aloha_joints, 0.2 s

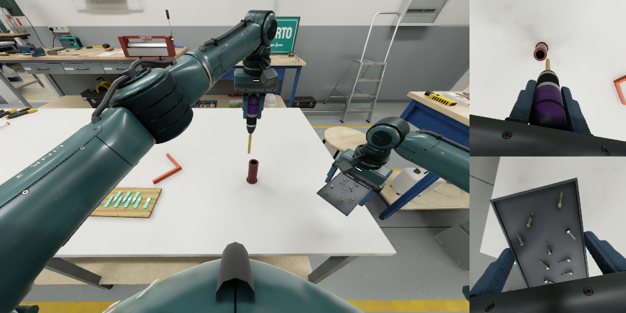R joints 55 66 -55 109 78 -96 91, 420 -342 140, 0 0 -100, 80 60 0, 96. L joints 100 -18 -70 21 78 -105 39, 574 -53 315, 1 1 -100, 0 100 1, 32. Torso joints 379. Base. Head 0 42. Camera 114 -1 553, 74 0 -67, 0 -100 0
[1.746, -0.314, -1.225, 0.364, 1.355, -1.828, 0.679, 0.29, 0.953, 1.159, -0.963, 1.894, 1.359, -1.673, 1.587, 0.87, 0.379, 0.000, 0.000, 0.000, 0.002, 0.733]

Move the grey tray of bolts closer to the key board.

[1.741, -0.296, -1.223, 0.400, 1.357, -1.832, 0.695, 0.00, 0.958, 1.160, -0.960, 1.900, 1.362, -1.680, 1.591, 0.78, 0.379, 0.000, 0.018, 0.000, 0.003, 0.733]
